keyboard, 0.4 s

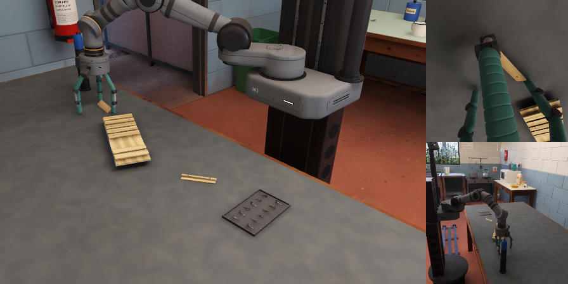R -412 603 1317, -5 100 -4, 79 6 60, 118. Base. Camera 612, 1 49 87, 100 -1 0

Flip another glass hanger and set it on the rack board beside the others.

> r4 s1 k3 j3
